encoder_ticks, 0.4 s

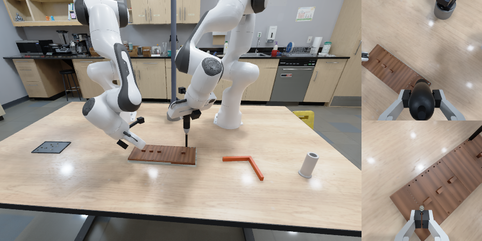R joints 35 18 -9 140 52 47 18, 412 -123 68, -38 41 -83, 63 77 10, 2. L joints 40 -5 -12 146 33 59 -138, 362 108 200, -44 -30 -84, -57 82 0, 33. Camera 1050 144 532, -88 -8 -46, -9 100 -1
2447,2254,1941,3644,2645,2579,2255,2,2508,1986,1917,3713,2421,2721,478,33

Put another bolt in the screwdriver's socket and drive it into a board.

2478,2247,1997,3669,2794,2550,2376,0,2510,1987,1918,3718,2423,2714,475,1
